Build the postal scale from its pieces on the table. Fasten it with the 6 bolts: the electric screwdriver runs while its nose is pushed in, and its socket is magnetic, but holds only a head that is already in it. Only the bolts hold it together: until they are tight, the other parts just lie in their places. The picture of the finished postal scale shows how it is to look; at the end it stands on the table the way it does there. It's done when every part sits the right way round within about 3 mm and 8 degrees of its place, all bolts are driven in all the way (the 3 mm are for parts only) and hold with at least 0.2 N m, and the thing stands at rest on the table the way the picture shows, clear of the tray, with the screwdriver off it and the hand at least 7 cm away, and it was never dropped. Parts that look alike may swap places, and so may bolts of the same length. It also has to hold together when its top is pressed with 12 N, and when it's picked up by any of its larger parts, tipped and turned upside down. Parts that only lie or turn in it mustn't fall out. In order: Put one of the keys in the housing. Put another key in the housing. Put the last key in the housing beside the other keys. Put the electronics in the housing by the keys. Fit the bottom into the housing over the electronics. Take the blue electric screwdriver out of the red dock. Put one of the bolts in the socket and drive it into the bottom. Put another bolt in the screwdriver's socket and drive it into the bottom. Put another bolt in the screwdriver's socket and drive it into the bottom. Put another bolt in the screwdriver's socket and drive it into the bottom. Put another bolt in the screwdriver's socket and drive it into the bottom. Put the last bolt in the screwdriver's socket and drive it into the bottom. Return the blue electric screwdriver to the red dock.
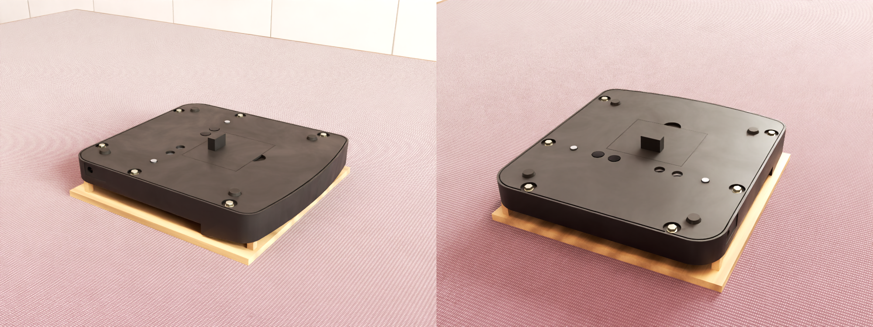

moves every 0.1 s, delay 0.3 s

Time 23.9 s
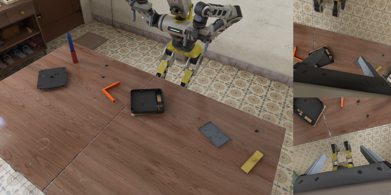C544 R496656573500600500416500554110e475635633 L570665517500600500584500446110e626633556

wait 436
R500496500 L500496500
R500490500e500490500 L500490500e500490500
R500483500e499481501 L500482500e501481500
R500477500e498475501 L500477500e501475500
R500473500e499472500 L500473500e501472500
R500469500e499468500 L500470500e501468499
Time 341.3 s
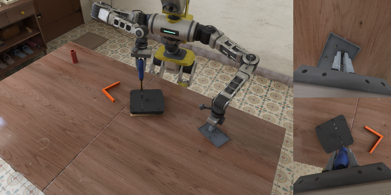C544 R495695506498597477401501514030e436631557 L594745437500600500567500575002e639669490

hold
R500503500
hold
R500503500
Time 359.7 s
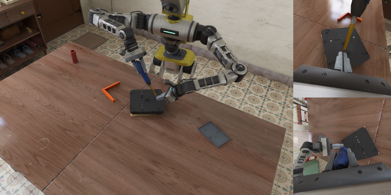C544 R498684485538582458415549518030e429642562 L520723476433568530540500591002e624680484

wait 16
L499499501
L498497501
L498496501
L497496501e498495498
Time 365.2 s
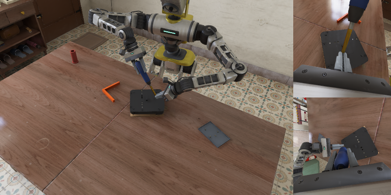C544 R498683485538582458415549518030e429642562 L518721478433569529540500591002e623679483

L501501500500500501509
L501501500500500500509
L501502500500500500509
L502505499
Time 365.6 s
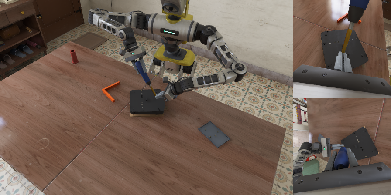C544 R498683485538582458415549518030e429642562 L518721477433568529540500591002e624679483

L503508498501500500509
L504507497500500499509
L504505498500500499509
L502503500500500500497
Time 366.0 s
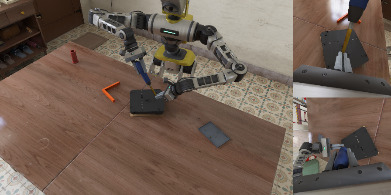C544 R498684485538582458415549518030e429642562 L518722477433568530541500591003e624680483

hold
hold
hold
hold
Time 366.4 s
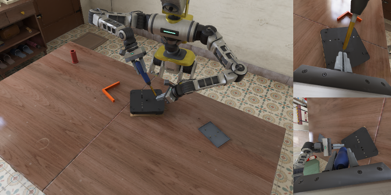C544 R498684485538582458415549518030e429642562 L519724477433568530541500591000e624680484

hold
hold
hold
hold
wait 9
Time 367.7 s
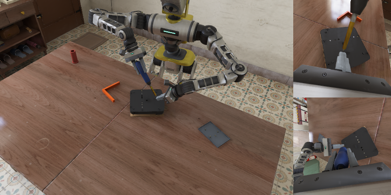C544 R498684485538582458415549518030e429642562 L519724477433568530541500591000e624680484

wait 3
L502500499
R499497501 L508501496
R498494501 L516503493499500499514
R498493498500500502500 L528502486497501495506
R497495495501499504500 L537501478495502492507
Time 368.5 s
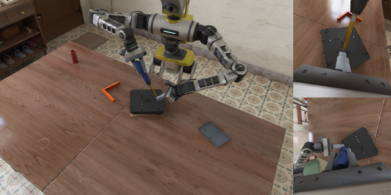C544 R498684485538582458415549518030e429642562 L520724476433568530541500591000e625680484

R499500488502499507500 L542499473494502490500
R500505481503499511500 L543500472493502489506
R501507478504498513500 L543499471493503488500
R501506477505497513500 L544500471493503488500
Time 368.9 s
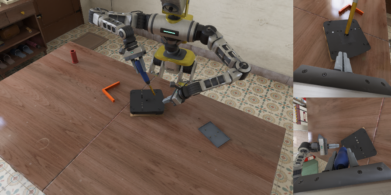C544 R497682482533585460412543518030e431640559 L536725467441576526543502590004e632676487

R500505477505497514500 L544502472493503488500
R500504478505498514500 L544505473493503488500
R501504479504498513500 L543507472493503488500e503491501
R500506481504498511500 L542510471493503488505
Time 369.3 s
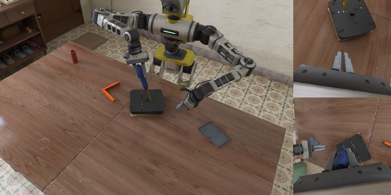C544 R497685473519592467405525517030e443636546 L553725456454587521546503589008e636672488

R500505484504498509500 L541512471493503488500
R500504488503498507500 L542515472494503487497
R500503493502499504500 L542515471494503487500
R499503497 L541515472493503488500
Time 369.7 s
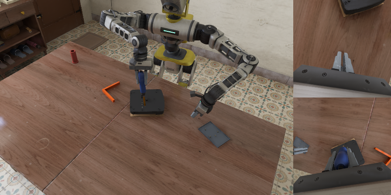C544 R497687464502596474401506515030e455634536 L572728444471595513551504586013e637670489

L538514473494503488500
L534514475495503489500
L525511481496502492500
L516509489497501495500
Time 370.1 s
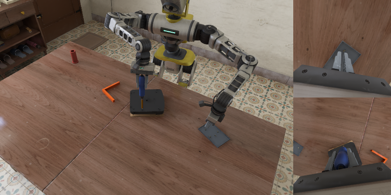C544 R497689462497597476401500514030e458635534 L590735432490599505555502583008e635670488

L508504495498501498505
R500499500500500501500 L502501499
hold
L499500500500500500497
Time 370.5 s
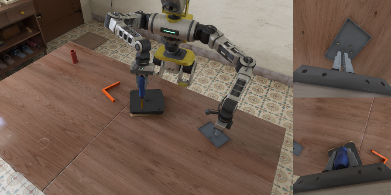C544 R497689462497597476401500514030e458635534 L600740425500600501558499582008e633671487

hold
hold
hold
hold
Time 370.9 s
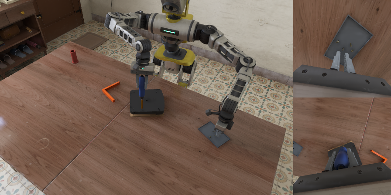C544 R497689462496597476401500514030e458635534 L600740424500600500558500581010e633671487

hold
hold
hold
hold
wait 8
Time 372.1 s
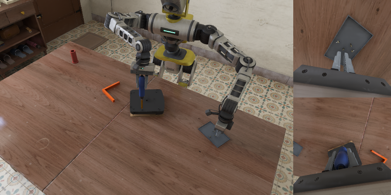C544 R497689462496597476401500514030e458635534 L600740424500600500558500581010e633671487

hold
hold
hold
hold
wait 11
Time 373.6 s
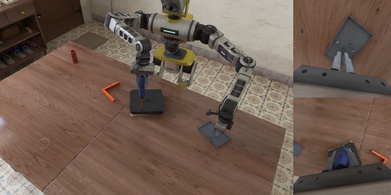C544 R497689462496597476401500514030e458635534 L600740424500600500558500581010e633671487

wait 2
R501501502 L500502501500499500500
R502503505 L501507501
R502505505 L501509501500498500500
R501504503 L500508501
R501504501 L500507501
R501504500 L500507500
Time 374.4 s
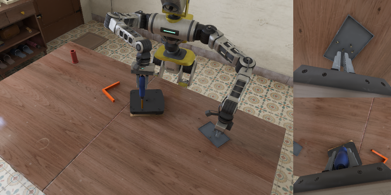C544 R498691463496597476401500514030e457635534 L600742425500600500556500583010e633672487

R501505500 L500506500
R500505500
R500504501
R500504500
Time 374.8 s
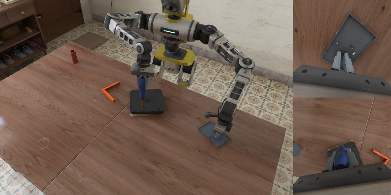C544 R498693463496597476401500514030e457636534 L600745425500600500556500583010e633673487

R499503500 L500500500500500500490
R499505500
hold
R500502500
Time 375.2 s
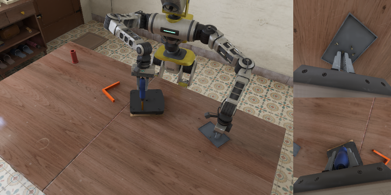C544 R498695463496597476401500514030e457637534 L600745425500600500556500583002e633673487

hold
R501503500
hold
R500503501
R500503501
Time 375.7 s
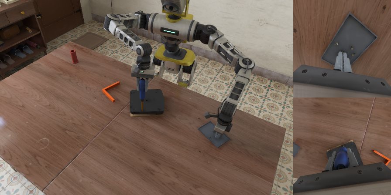C544 R498696463496597476401499514030e457637534 L600745425500600500556500583002e633673487

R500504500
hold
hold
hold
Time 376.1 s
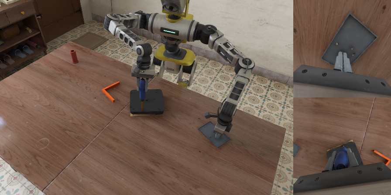C544 R498696463496597476401500514030e457637534 L600745425500600500556500583002e633673487

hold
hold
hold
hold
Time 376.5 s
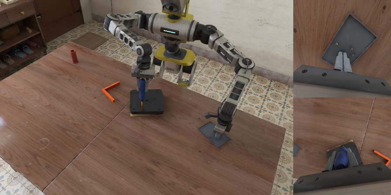C544 R498696463496597476401499514030e457637534 L600745425500600500556500583002e633673487

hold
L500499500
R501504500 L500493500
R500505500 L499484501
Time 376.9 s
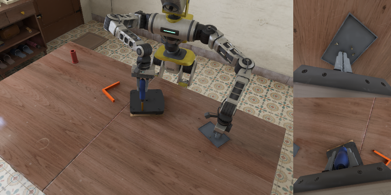C544 R498696463496597476401499514030e457637534 L600745425500600500556500583002e633673487

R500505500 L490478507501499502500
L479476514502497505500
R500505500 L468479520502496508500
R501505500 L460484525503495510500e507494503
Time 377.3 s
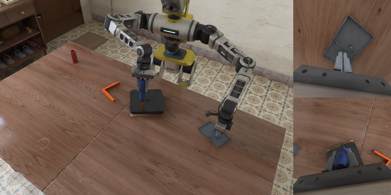C544 R498696463496597476401499514030e457637534 L598739426499600501556500583002e634671487

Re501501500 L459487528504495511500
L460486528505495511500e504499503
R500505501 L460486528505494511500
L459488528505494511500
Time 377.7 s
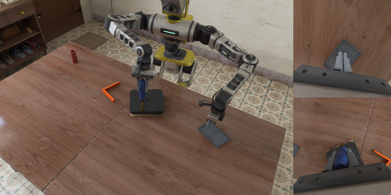C544 R498697463496597476401499514030e457638534 L582731437485599504550504587002e637668489

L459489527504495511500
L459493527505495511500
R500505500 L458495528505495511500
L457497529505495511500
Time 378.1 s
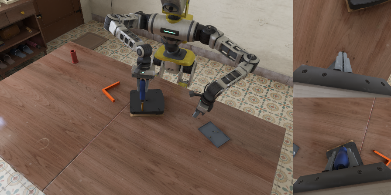C544 R498697463496597476401499514030e457637534 L565725449469595508541506591002e638669489

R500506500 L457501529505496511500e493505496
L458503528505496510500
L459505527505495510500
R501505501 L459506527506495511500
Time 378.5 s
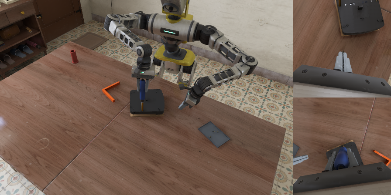C544 R498697463496597476401499514030e457638534 L546724462454588512533505594002e635672488

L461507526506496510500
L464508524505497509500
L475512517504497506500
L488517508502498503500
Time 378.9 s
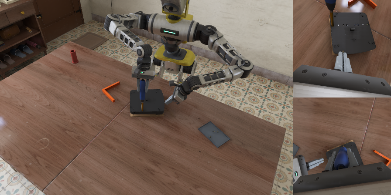C544 R498697463496597476401499514030e457638534 L528727473440579515526501596002e630677485

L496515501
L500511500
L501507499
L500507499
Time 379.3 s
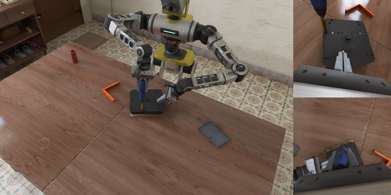C544 R498697463496597476401499514030e457638534 L521733478435574516523499597002e626682485

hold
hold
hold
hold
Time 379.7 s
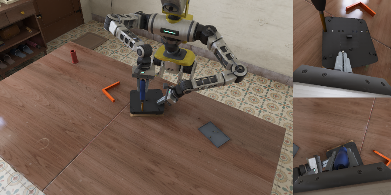C544 R498697463496597476401499514030e457637534 L521734478435574516523500597002e626683485

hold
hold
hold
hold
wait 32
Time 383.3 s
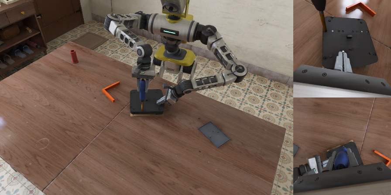C544 R498697463496597476401499514030e457638534 L521734478435574516523500597002e626683485

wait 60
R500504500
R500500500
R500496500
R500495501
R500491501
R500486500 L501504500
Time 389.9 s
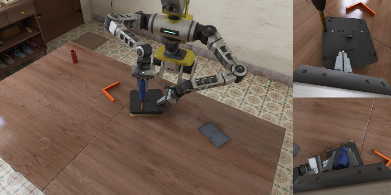C544 R498696463496597476401499514030e457637534 L521734478435574516523500597002e626683485

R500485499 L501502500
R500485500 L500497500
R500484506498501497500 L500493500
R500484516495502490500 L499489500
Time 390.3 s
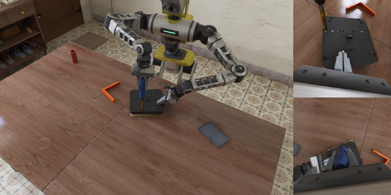C544 R498692463496597476401500514030e457636534 L521734478435574516523500597002e626683485

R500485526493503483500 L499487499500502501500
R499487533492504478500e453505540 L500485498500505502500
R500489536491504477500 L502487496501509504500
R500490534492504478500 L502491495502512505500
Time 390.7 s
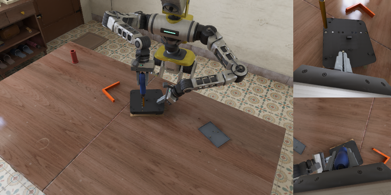C544 R498686468506596471402510516030e447634542 L521731478435574516524499597002e626681485

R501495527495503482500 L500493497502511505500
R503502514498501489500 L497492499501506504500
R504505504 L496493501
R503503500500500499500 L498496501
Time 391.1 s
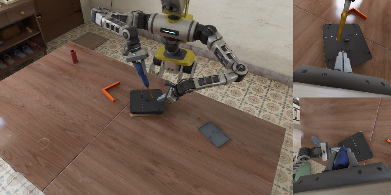C544 R498681482533585459412543518030e430640560 L521726476434570527537499593002e625682485

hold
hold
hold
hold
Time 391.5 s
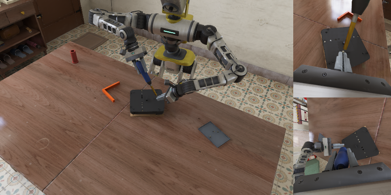C544 R499683484538582458415549518030e429642561 L520724476433568530540500592002e625682484

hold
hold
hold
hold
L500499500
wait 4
